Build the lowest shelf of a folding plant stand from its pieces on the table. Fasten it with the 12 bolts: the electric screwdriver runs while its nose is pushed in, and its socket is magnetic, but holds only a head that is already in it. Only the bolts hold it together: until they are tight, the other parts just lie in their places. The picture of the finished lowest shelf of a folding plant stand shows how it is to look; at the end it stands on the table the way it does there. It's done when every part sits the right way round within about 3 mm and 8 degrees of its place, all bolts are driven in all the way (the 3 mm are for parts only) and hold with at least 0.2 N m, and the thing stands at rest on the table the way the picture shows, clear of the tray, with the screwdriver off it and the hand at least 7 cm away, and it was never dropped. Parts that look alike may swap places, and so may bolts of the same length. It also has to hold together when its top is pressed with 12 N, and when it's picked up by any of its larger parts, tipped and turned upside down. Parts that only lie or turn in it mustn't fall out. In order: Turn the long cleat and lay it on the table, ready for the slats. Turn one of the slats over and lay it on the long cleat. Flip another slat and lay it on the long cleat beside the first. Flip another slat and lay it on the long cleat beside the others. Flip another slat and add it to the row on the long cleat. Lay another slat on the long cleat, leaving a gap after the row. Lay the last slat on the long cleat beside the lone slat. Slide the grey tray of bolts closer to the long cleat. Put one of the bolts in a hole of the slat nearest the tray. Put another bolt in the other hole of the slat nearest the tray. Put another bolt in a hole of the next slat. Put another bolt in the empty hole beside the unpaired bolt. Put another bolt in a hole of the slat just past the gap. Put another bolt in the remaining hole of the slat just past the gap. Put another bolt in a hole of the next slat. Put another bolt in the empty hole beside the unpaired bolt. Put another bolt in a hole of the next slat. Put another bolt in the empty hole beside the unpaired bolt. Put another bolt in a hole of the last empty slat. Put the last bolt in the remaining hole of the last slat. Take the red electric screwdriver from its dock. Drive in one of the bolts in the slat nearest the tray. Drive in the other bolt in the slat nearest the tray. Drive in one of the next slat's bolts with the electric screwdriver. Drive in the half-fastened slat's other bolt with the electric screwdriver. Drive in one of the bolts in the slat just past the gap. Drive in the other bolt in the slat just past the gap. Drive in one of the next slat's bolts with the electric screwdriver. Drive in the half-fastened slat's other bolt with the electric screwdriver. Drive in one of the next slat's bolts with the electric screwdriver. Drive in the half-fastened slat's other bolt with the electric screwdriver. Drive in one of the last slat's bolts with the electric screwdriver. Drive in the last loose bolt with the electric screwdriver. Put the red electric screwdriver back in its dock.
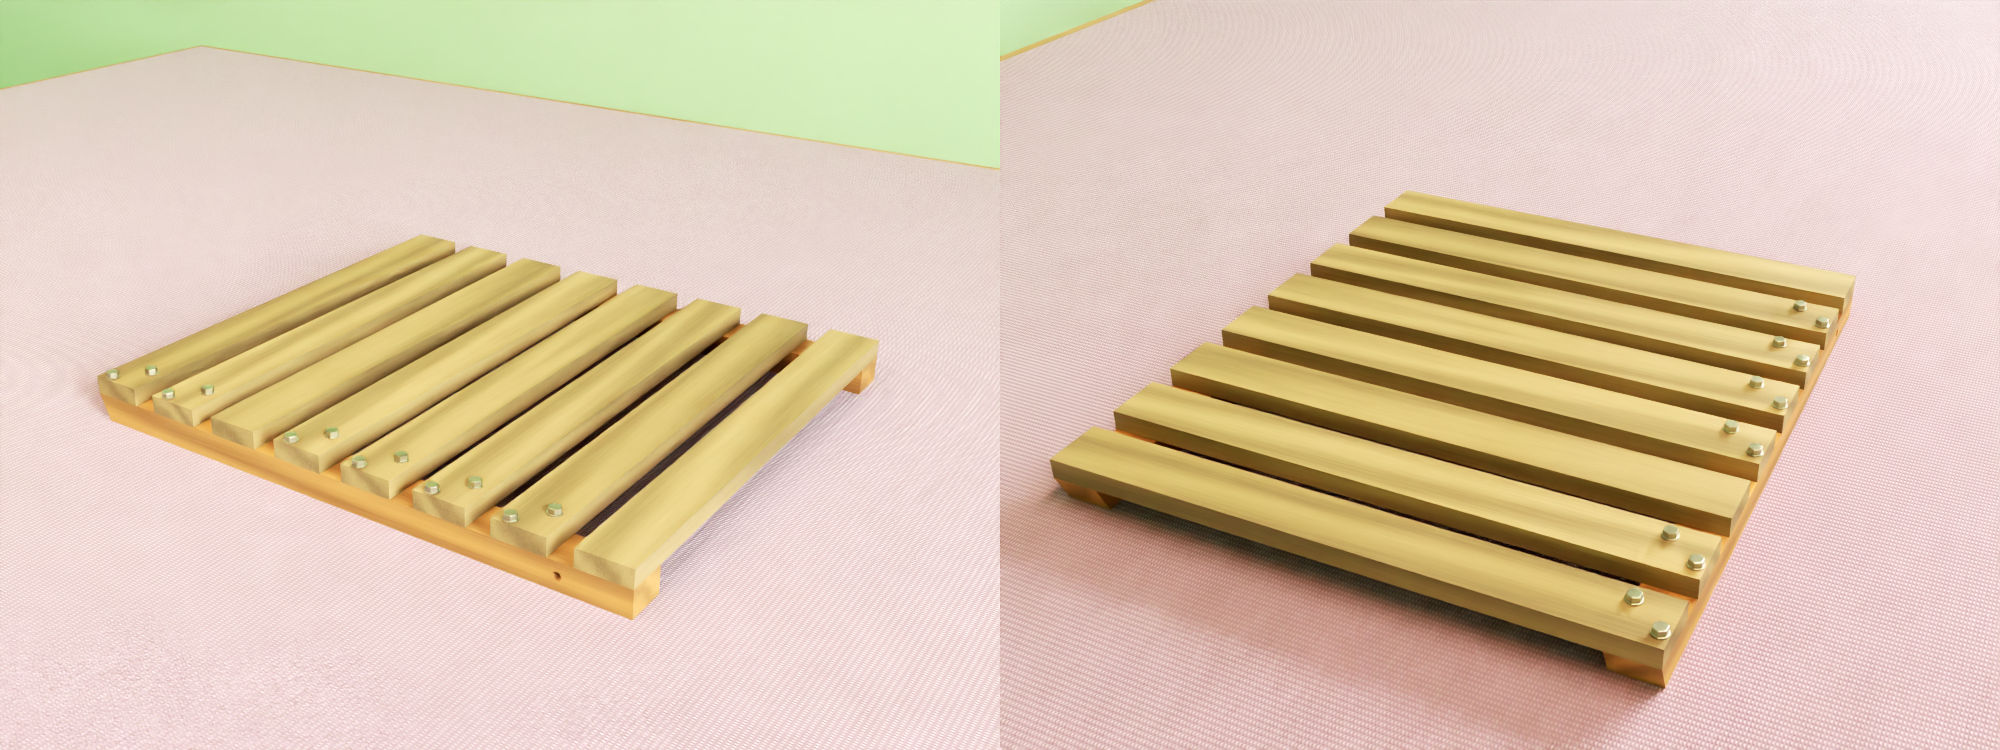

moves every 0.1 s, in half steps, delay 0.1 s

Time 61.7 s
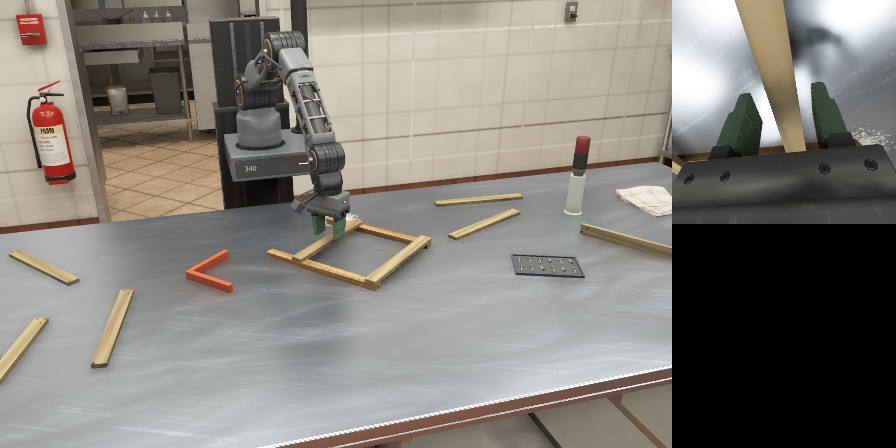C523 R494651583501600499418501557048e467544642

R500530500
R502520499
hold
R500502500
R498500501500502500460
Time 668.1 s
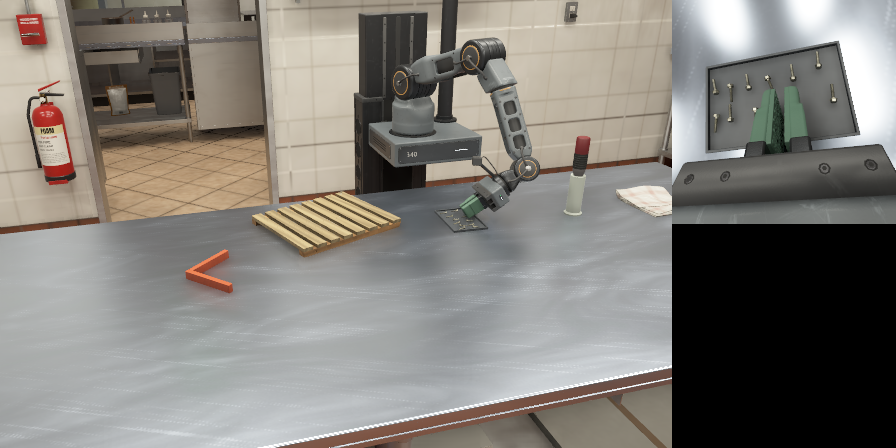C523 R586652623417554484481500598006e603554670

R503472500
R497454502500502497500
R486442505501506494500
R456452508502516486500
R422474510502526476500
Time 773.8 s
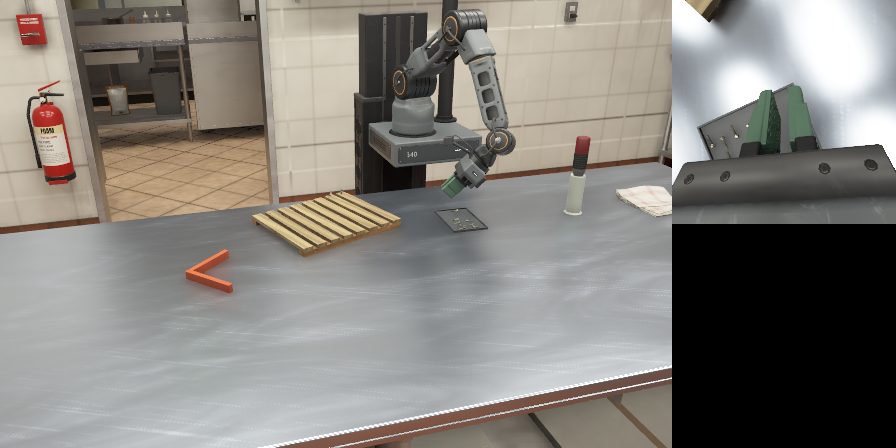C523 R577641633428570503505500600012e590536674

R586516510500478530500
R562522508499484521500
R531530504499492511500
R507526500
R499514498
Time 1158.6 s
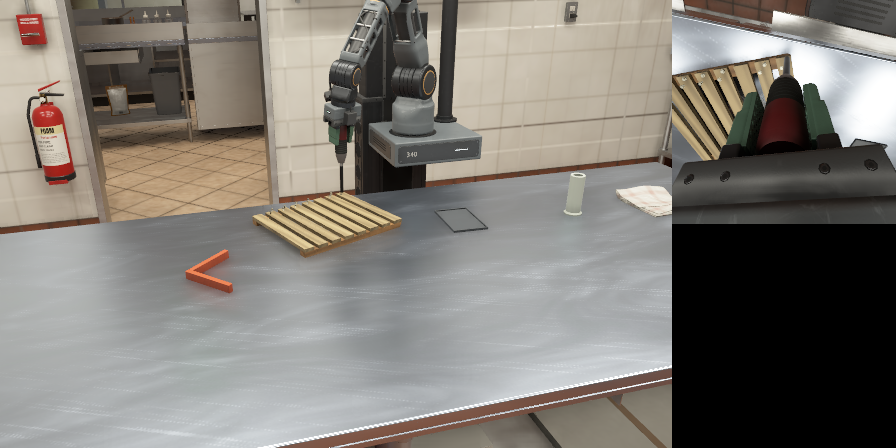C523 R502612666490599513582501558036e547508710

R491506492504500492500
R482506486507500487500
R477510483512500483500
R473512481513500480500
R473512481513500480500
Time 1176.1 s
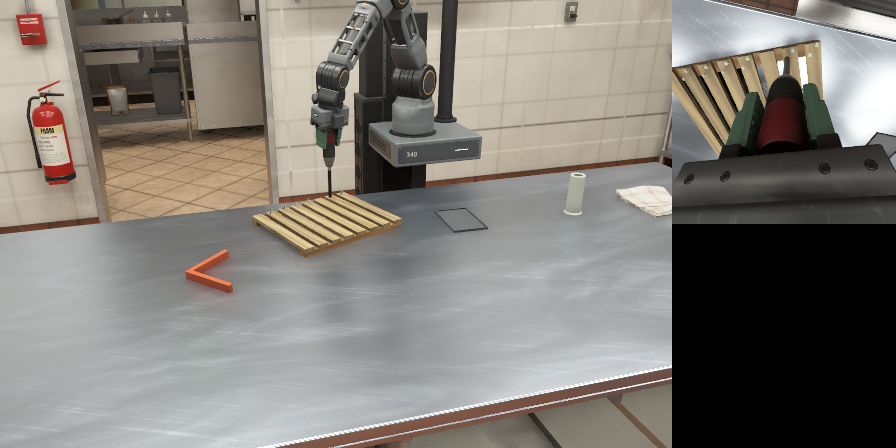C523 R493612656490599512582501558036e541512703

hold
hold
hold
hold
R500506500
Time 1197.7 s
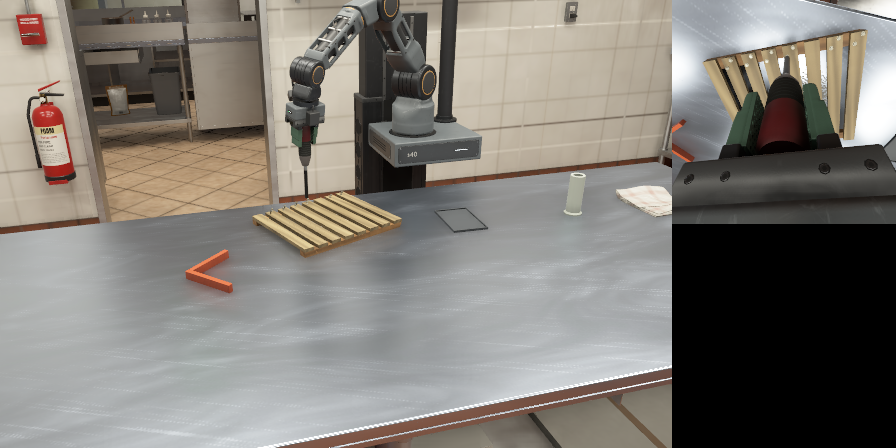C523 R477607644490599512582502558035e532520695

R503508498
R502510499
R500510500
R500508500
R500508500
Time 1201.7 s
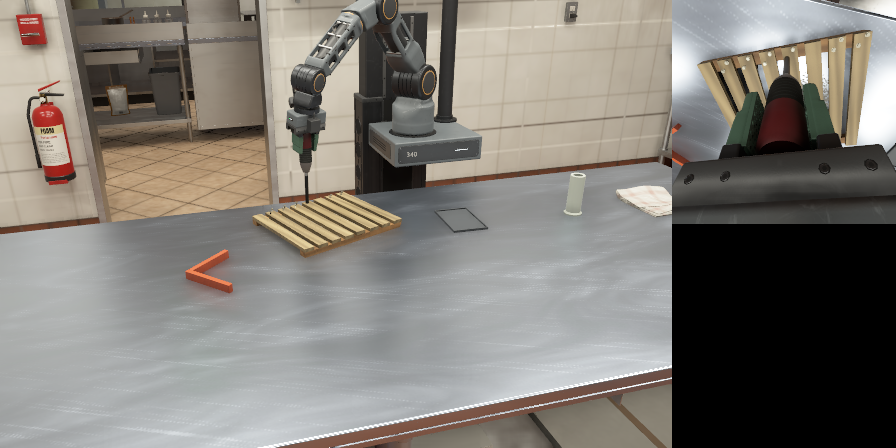C523 R477612644489599513582501558035e531522694

hold
hold
hold
R502508499
hold
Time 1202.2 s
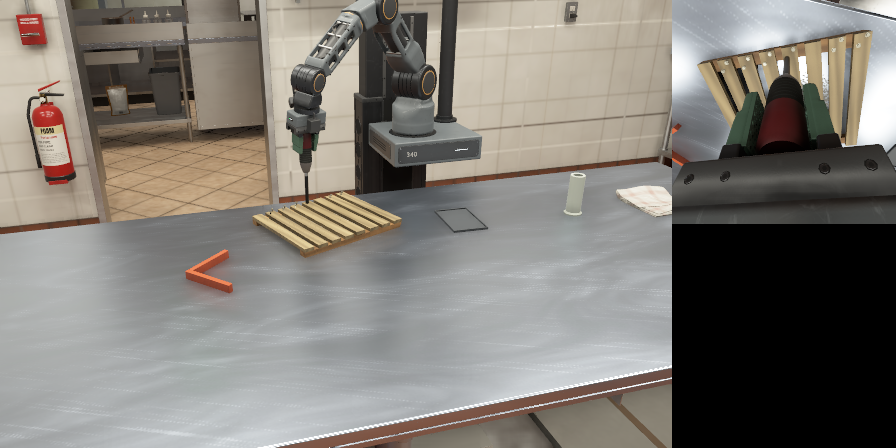C523 R477612644489599513582501558035e531522694

hold
hold
hold
hold
hold
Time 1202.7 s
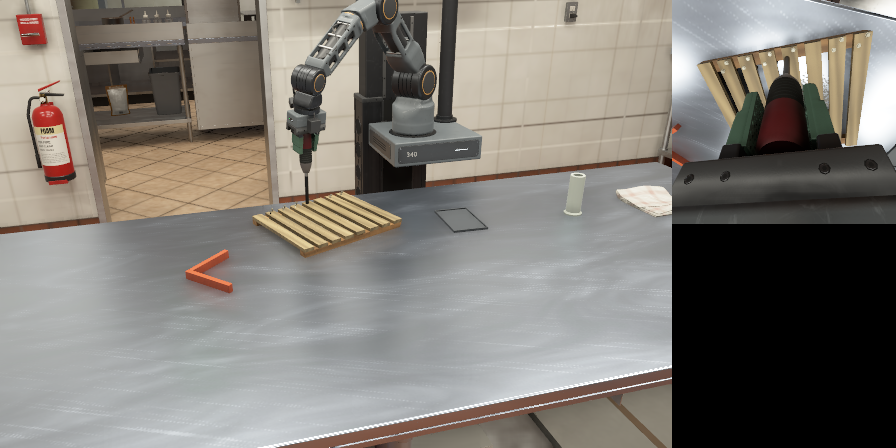C523 R477612644489599513582502558035e531522693

hold
hold
hold
hold
hold
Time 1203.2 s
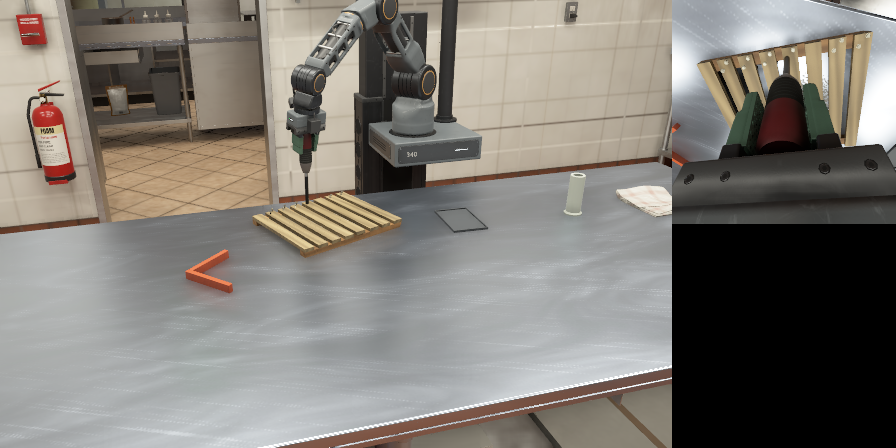C523 R477612644489599513581502558035e531522693

hold
hold
R501506502
R504502505497500502500
R512502509493500508500
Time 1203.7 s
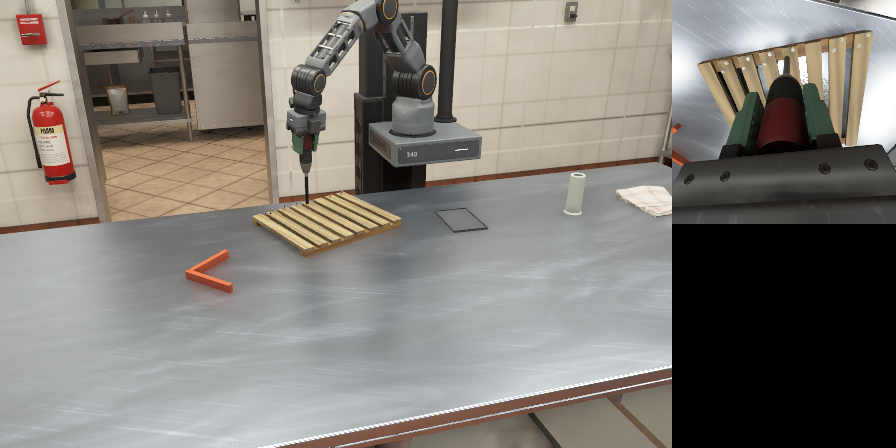C523 R477612644489599512582502558035e531522694

R521504514488500514500
R526504518486500518500
R527504519486500521500
R527506519485500519500
R526508518485500519500
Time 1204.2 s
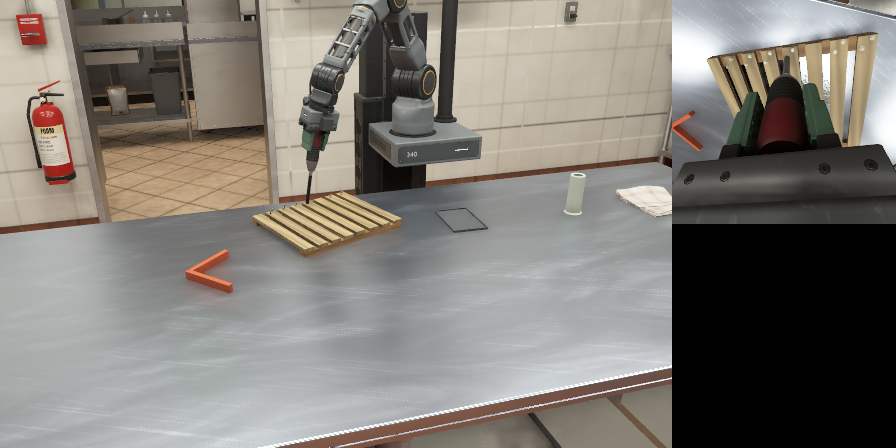C523 R483612648473596501580521557035e538515700

R526508518486500518500
R525506516488500517500
R524504515490500513500
R520502513492500509500
R514500509495500506500
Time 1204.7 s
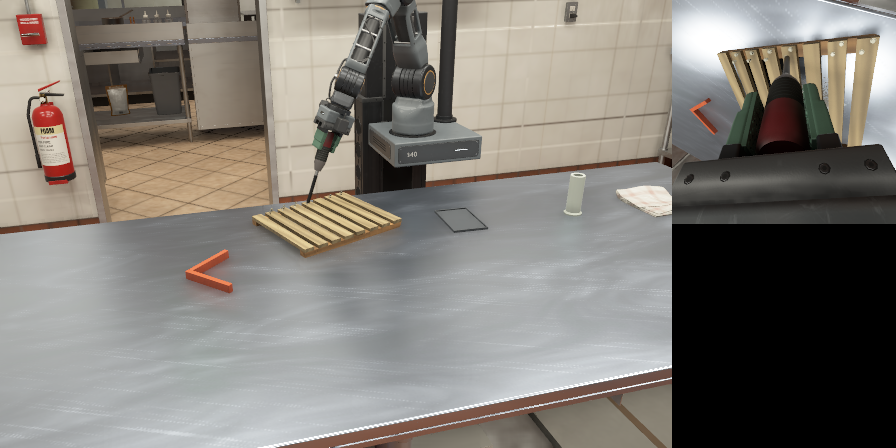C523 R490614653459591490575540553035e546510707

R508496504496500505500
R500488500500500500500
R489476496505500494500
R477470490511500484500
R463470485519500475500
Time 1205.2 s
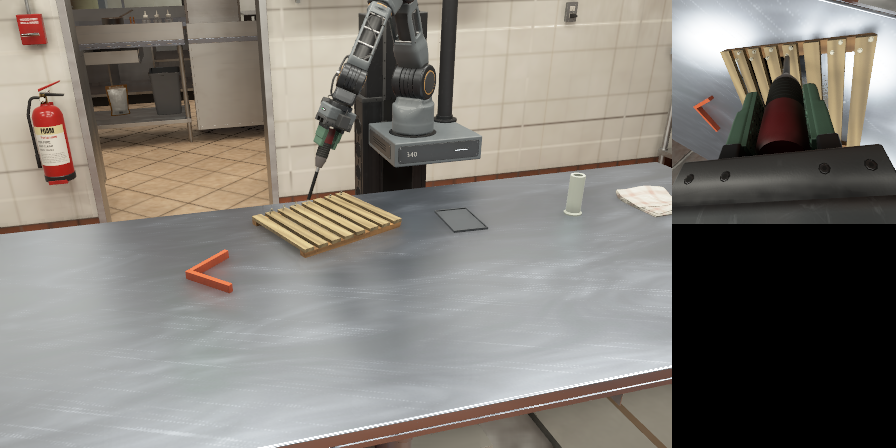C523 R490611653460591491575539553035e547508709

R457476483523500467500
R456484486522500466500
R461492489518500471500
R471496492514500479500
R482498496509500488500
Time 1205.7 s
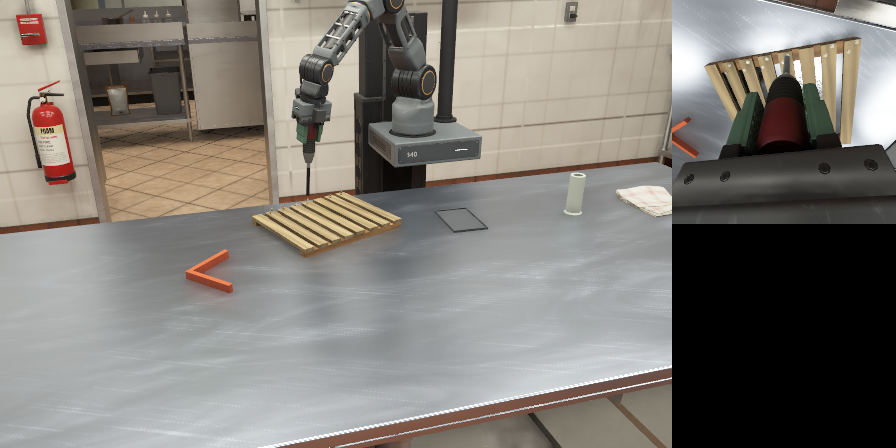C523 R479606649486599509582506557035e536515701

hold
hold
R500498500500500500500
hold
hold
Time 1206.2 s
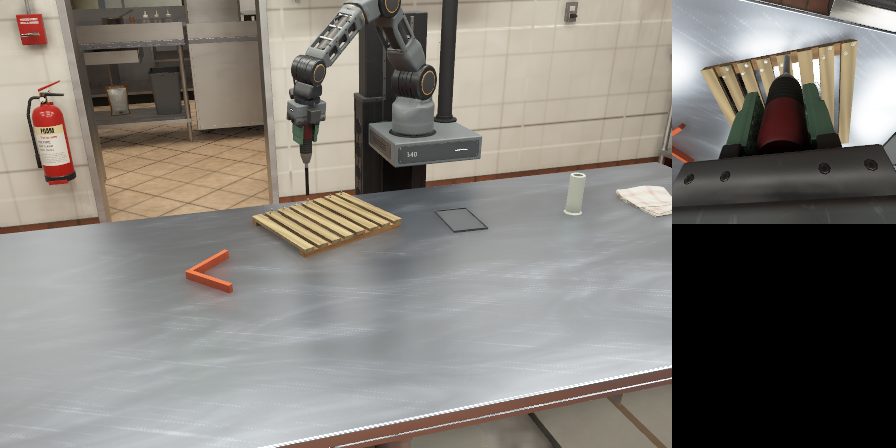C523 R477607649489599512582502558035e533518698

hold
hold
hold
hold
hold
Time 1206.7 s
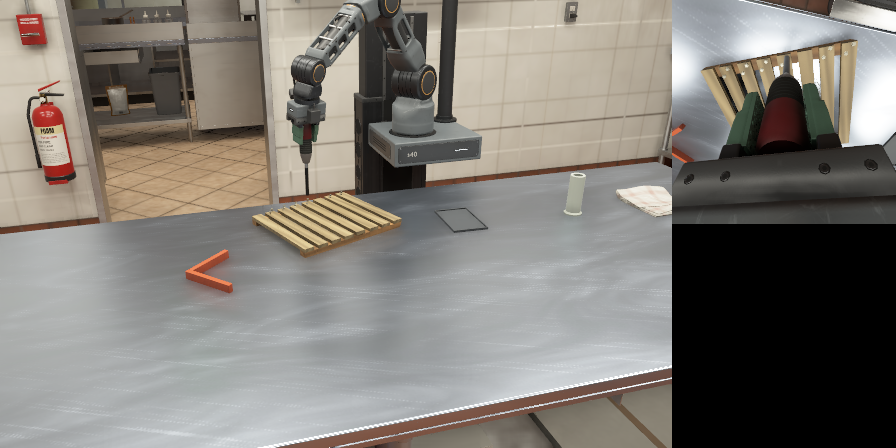C523 R477607649489599512582502557035e533518698

hold
hold
hold
hold
hold
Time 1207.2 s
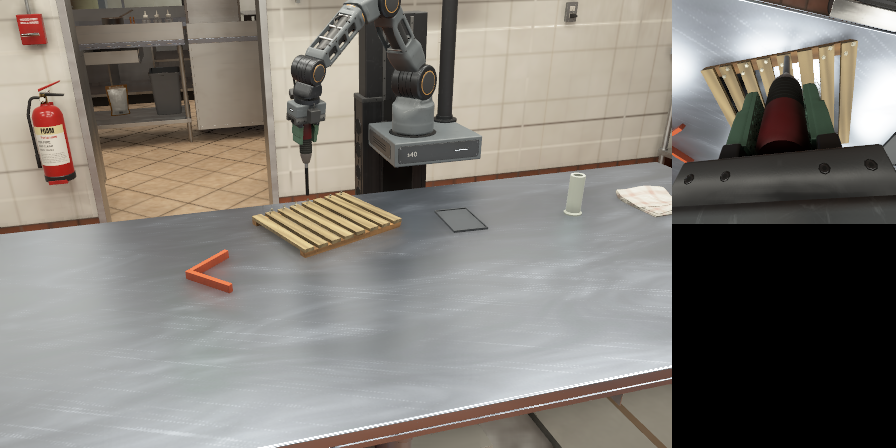C523 R477607649489599512582502557035e533518698

hold
hold
hold
hold
hold
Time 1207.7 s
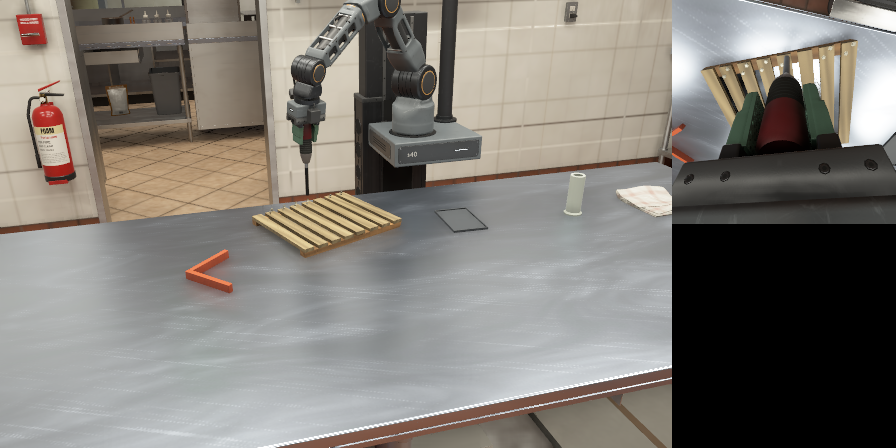C523 R477607649489599512582502557035e533518698

hold
hold
hold
hold
hold
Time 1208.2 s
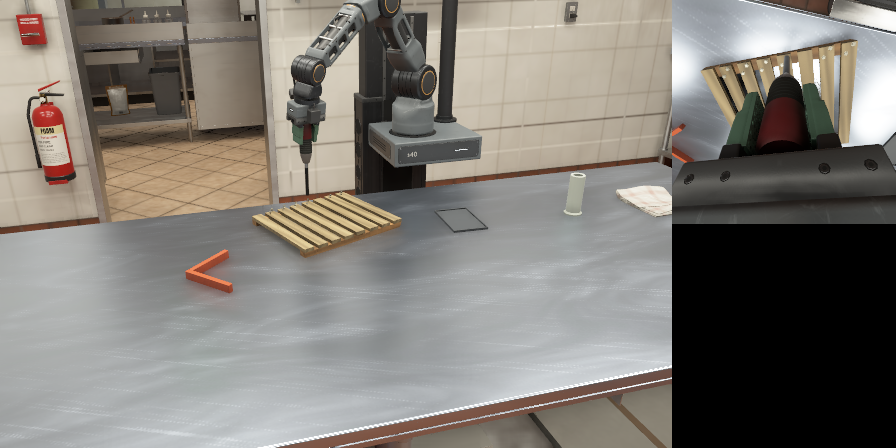C523 R477607649489599512582502557035e533518698

hold
hold
hold
hold
R502502499
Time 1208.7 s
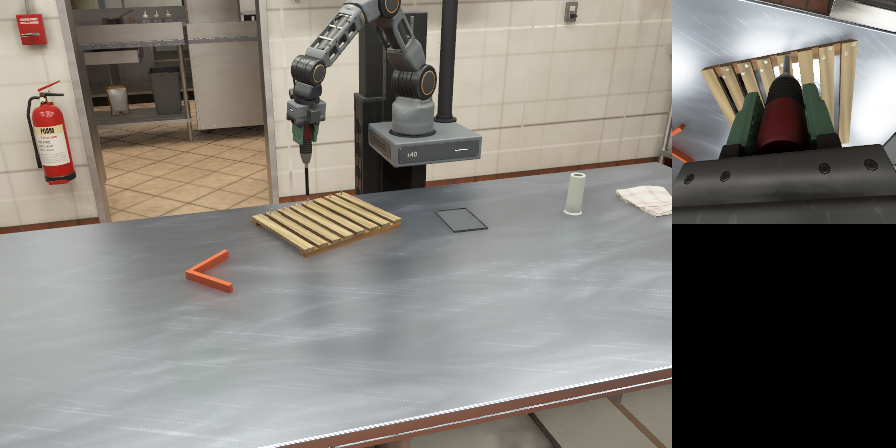C523 R477607649489599512582502557035e533518698

R502506496
R502508496
R500508497
R500510500
R501510502
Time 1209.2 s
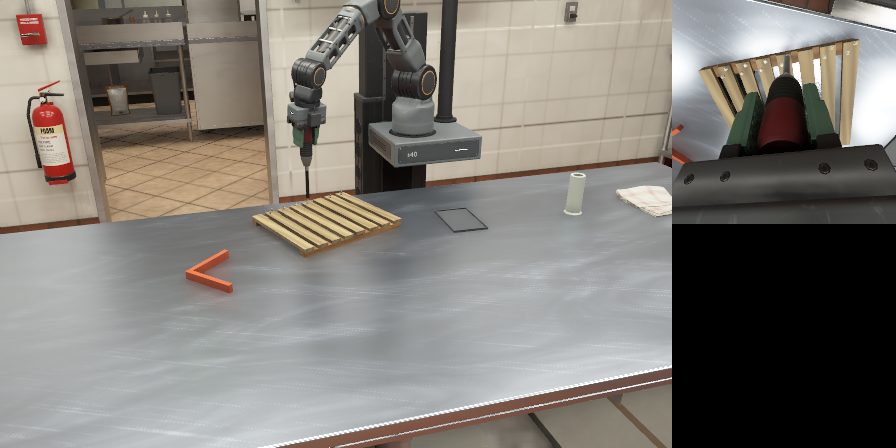C523 R477609648489599512582502558035e533518697

R501508502
R500510500
R500510500
R500510500
R500510500
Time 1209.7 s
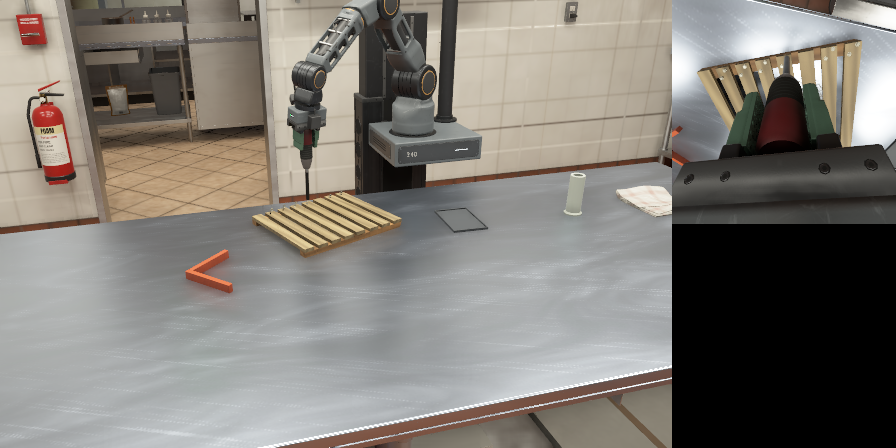C523 R477610649489599512582502558035e532519697

hold
hold
R498508501
hold
R500508500
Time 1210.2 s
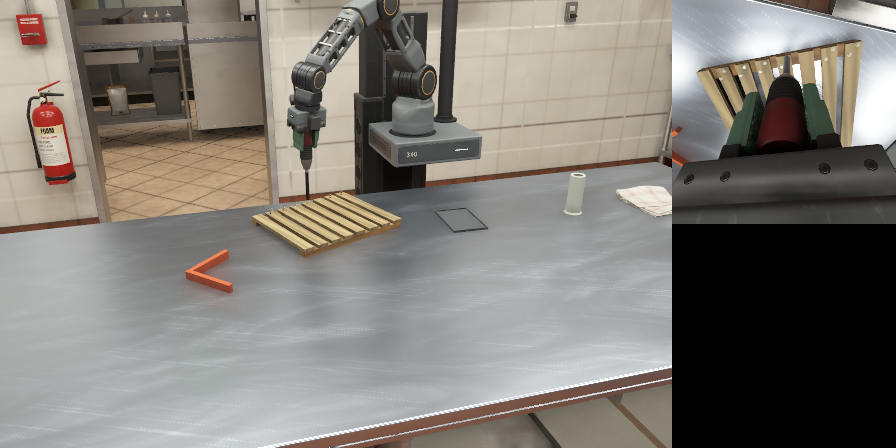C523 R477611649490599512582502558035e532519697

hold
hold
R500508500
hold
hold
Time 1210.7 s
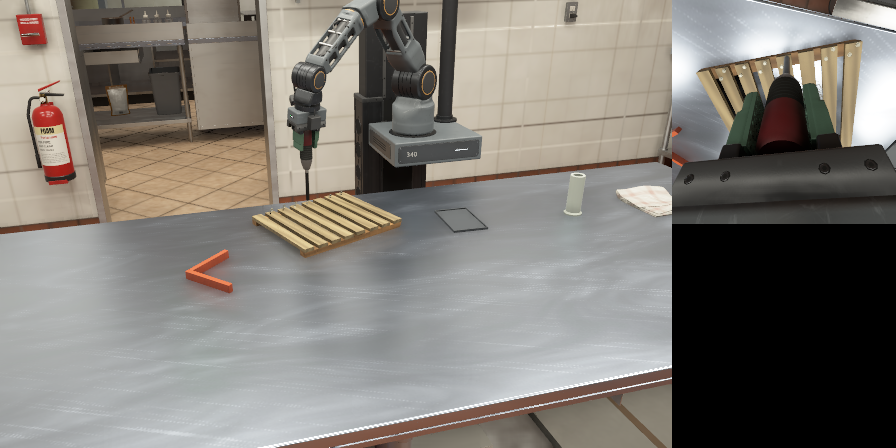C523 R477611648489599512582502558035e532519697

hold
R500508500
hold
hold
R500508500
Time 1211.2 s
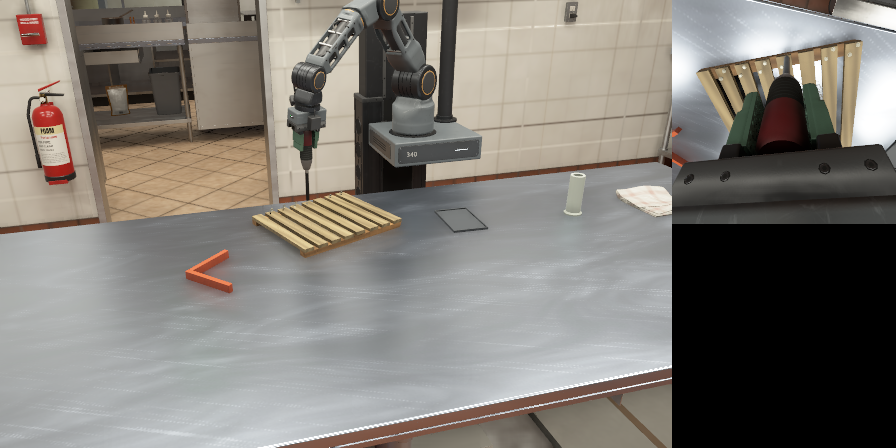C523 R477611648489599512582502558035e532519697

hold
R501508502
hold
R500508500
hold
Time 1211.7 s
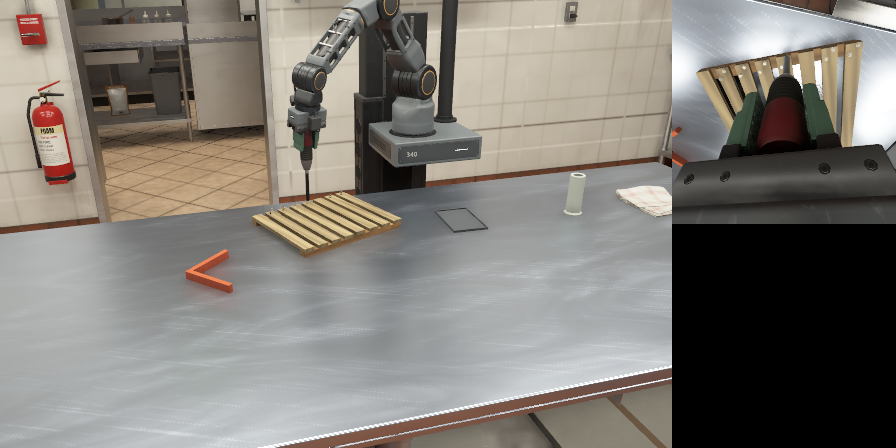C523 R477611649489599512582502558035e532519697

hold
R500508500
hold
R500510500
hold
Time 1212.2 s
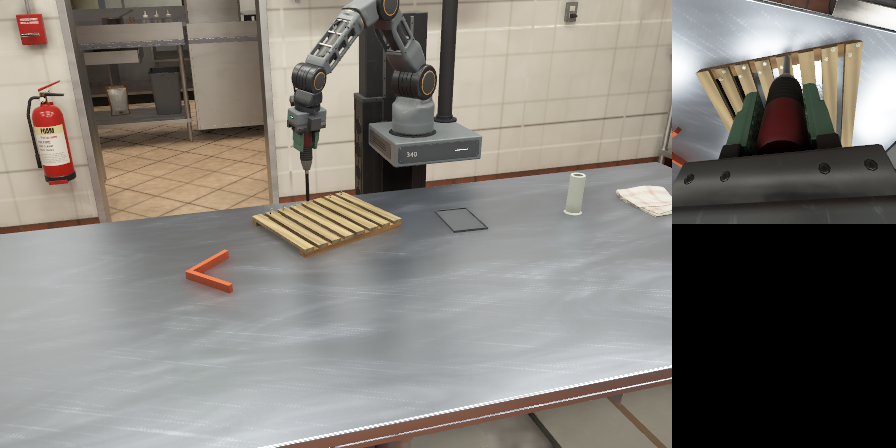C523 R477611648489599512582502558035e532519696

hold
hold
hold
R502508499
hold
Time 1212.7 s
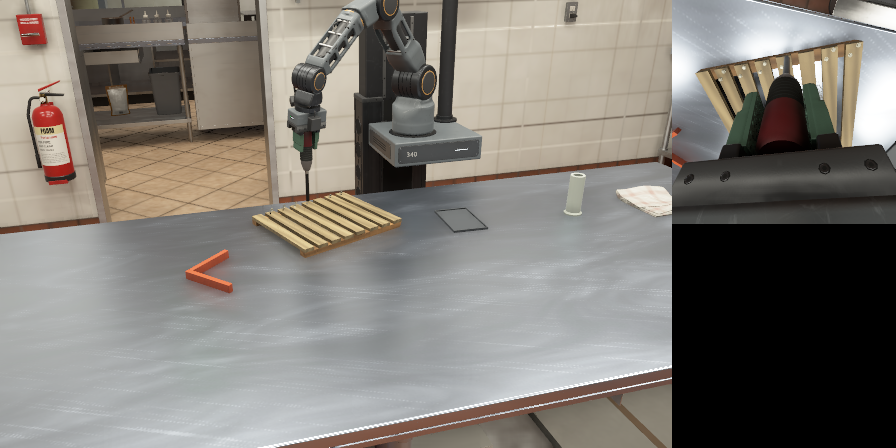C523 R477612648489599512582502558035e532519696

R500510500
hold
hold
hold
hold
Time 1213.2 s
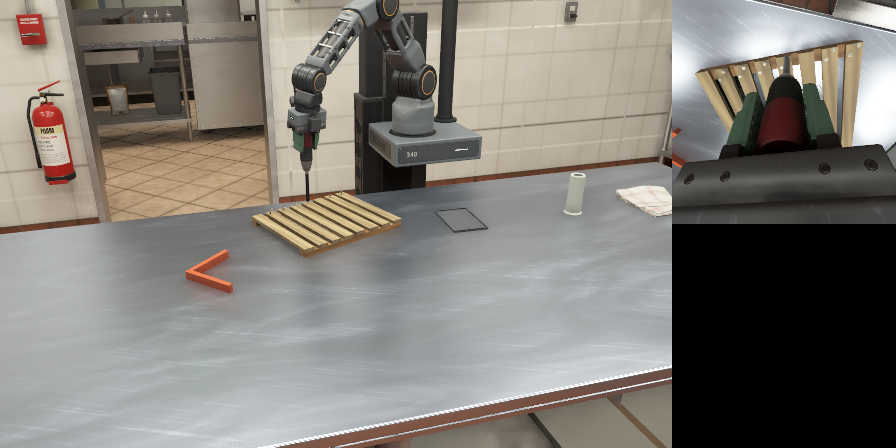C523 R477612648489599512582502558035e532520696

hold
hold
hold
hold
hold
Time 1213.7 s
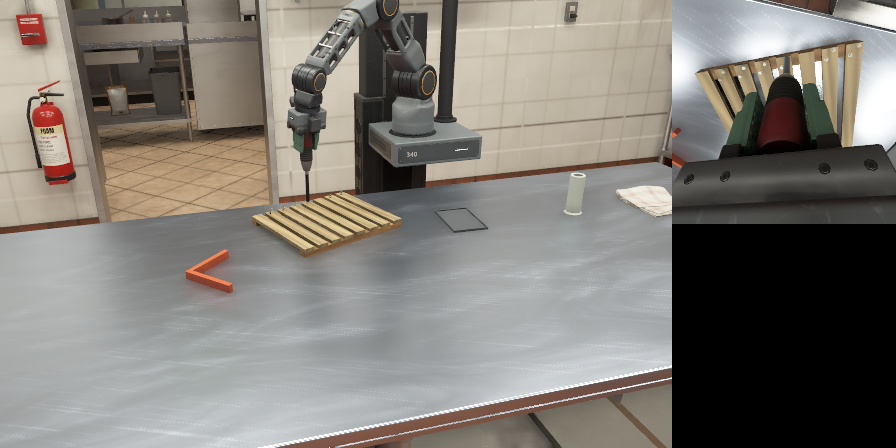C523 R477612648489599512582502558035e532520696

hold
hold
hold
hold
hold
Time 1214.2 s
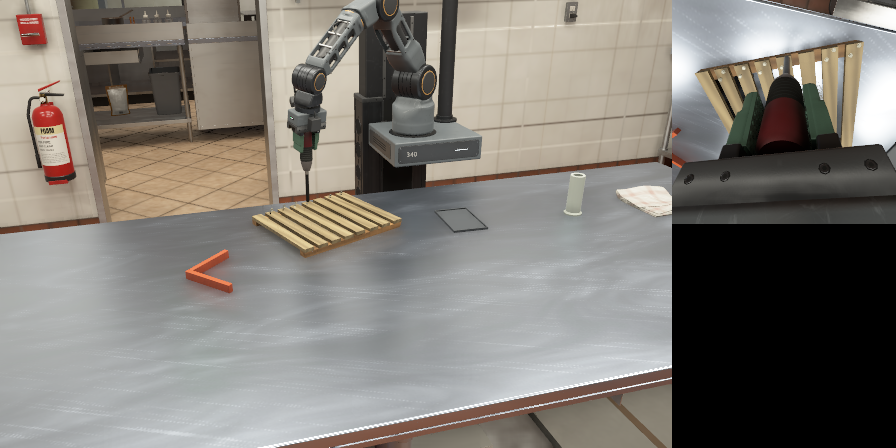C523 R477612648489599512582502558035e532520696

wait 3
R499504498500500497500
R493502498504498495500
R486502491507498490500
R476504485511500484500
R472508483514500479500
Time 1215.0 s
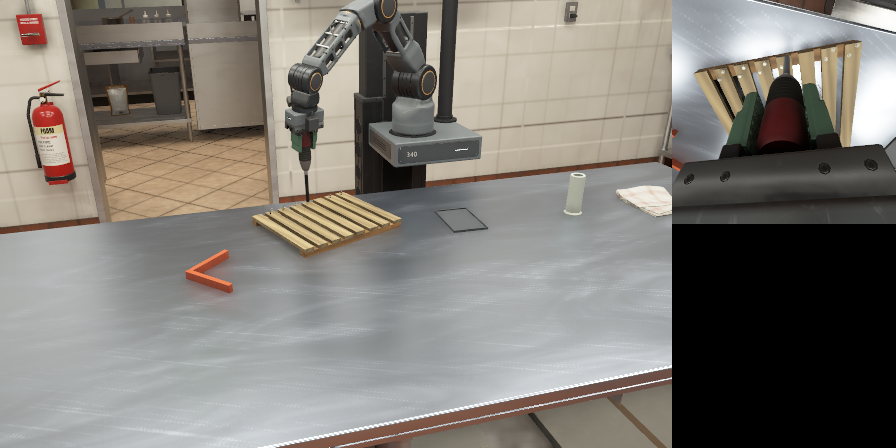C523 R476611647493599515581497558035e530522695

R471510482514500479500
R474510482515500481500
R473512481515500481500
R474514482514500482500
R476514485512500483500
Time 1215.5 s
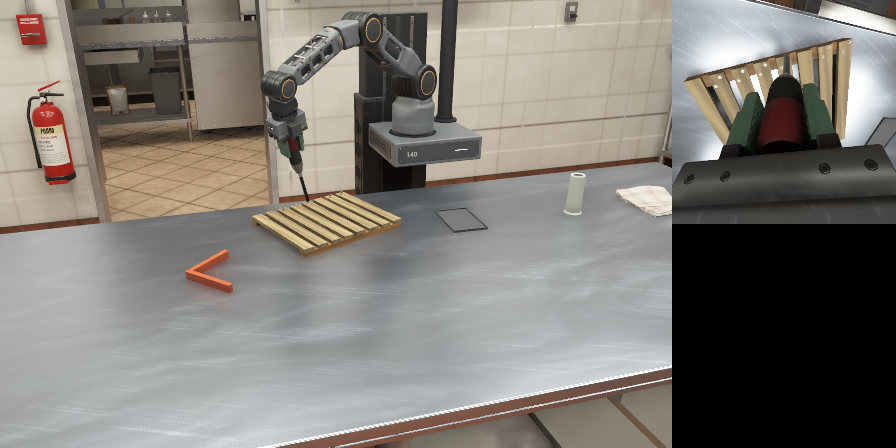C523 R468613642512595528578473556035e518538685

R481510489510500487500
R487508493507500492500
R491504494504500495500
R493498498
R500486500498500504500
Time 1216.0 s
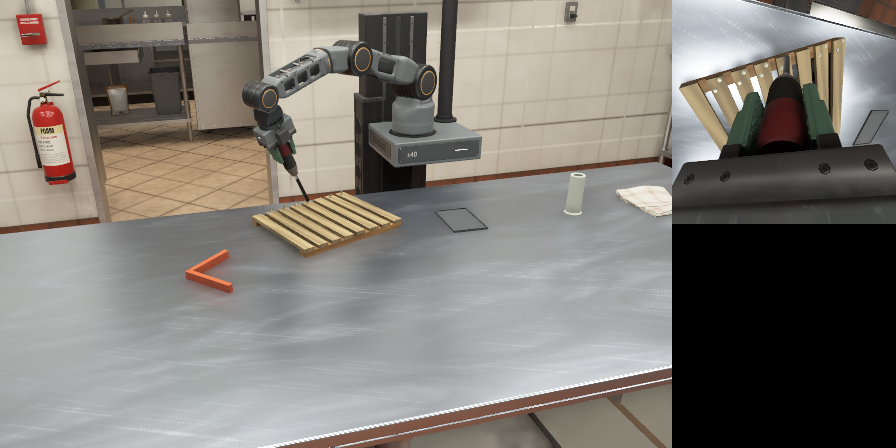C523 R464614639523590536574460553035e511556680

R509474506493500510500
R518466507487500520500
R518468501480500530500
R518476497476500534500
R515484493477500533500
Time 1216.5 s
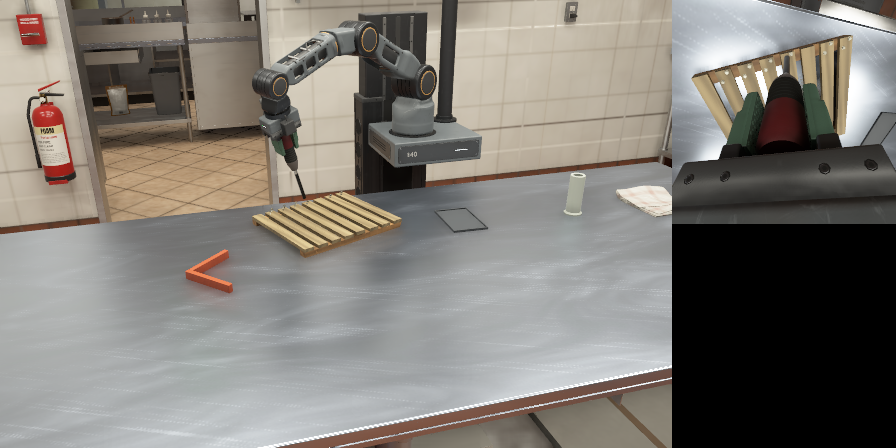C523 R466610640513595529578472556035e518539685

R511492494481500525500
R506494495488500517500
R505496496494500509500
hold
hold
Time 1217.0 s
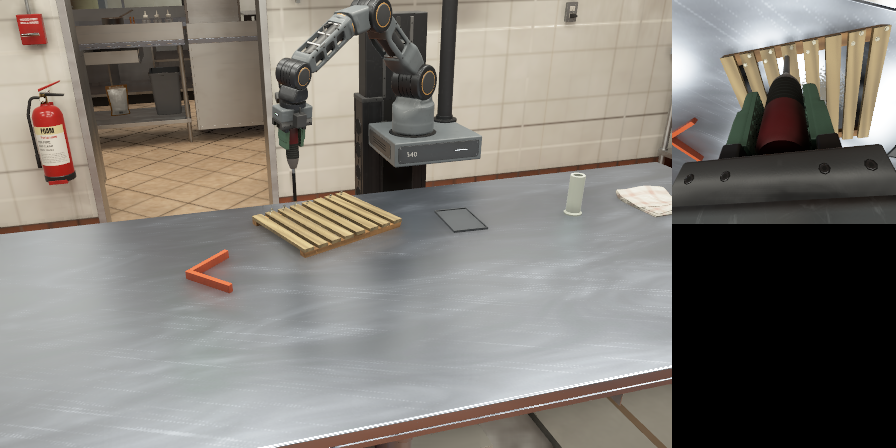C523 R469607638490599512582501558035e527526690

hold
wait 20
R500498500
R499502498
R499508498
R500510500
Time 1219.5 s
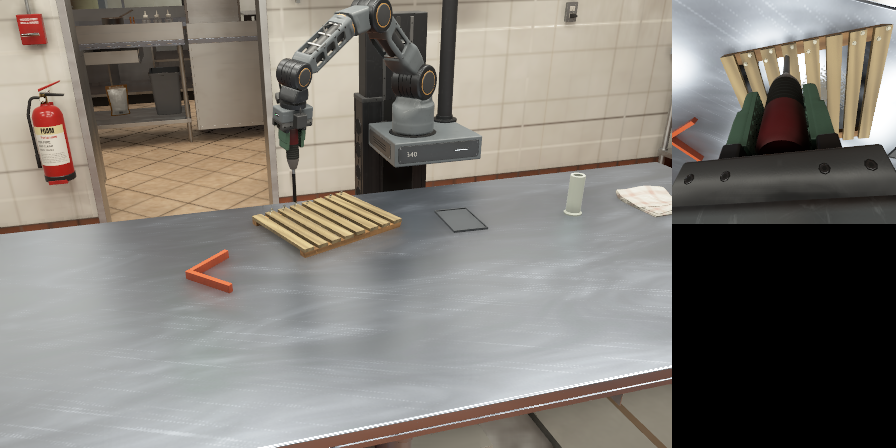C523 R469607638490599512581501558035e526527690

R500508500
R500508500
R500508500
R501510502
R500508500
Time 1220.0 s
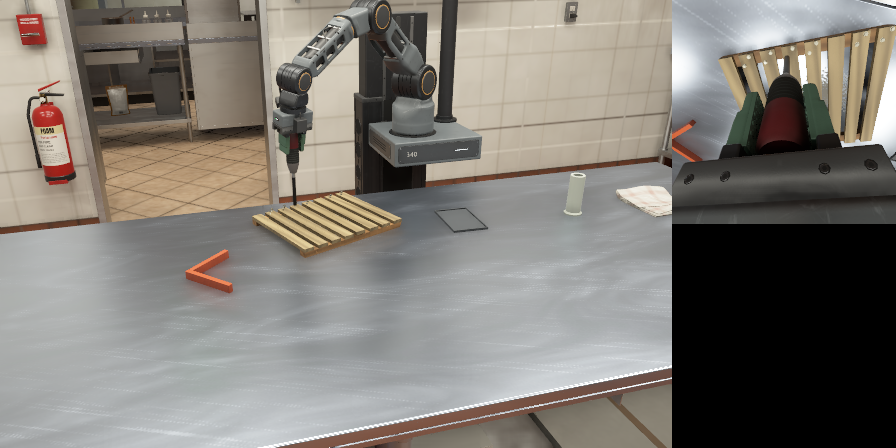C523 R468610638490599512581501558035e526528690

R500512500
R502512499
hold
hold
R500510500
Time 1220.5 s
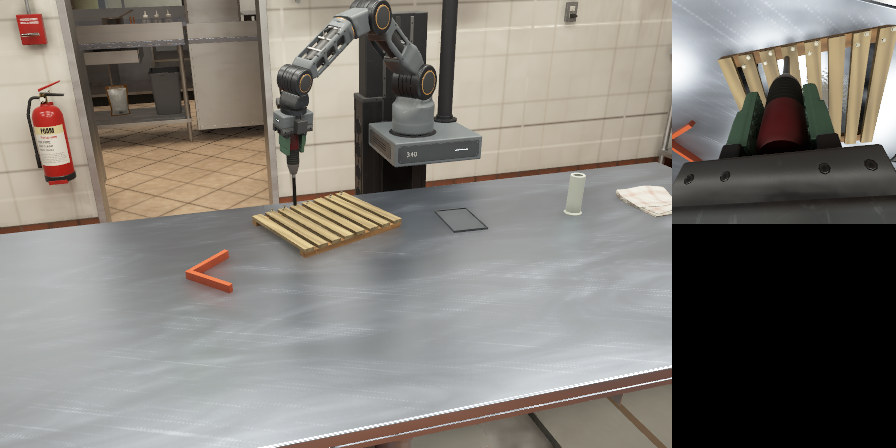C523 R469611638489599513582501558035e526528689

hold
hold
hold
R500508500
hold
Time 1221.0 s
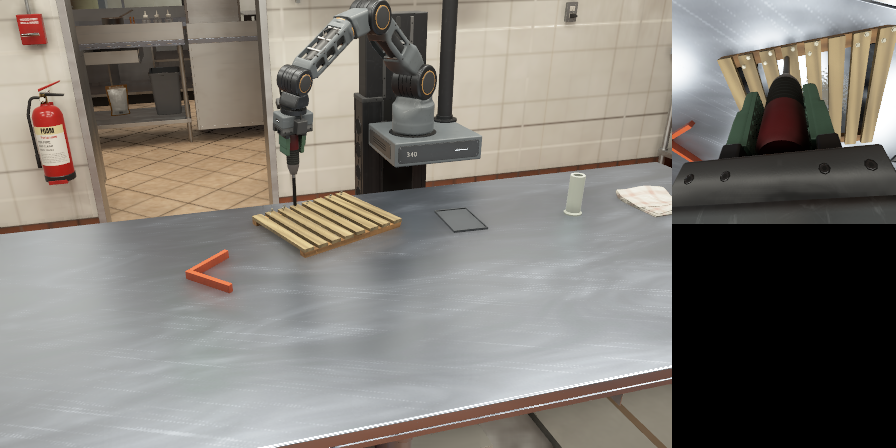C523 R469611638490599513581501558035e526528689

hold
R500510500
hold
hold
hold
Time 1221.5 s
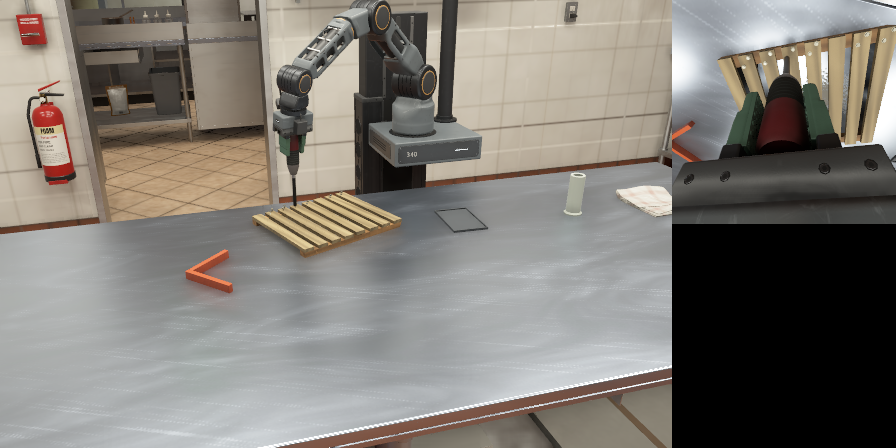C523 R469611638490599512581501558035e526528689

hold
hold
hold
R500510500
hold
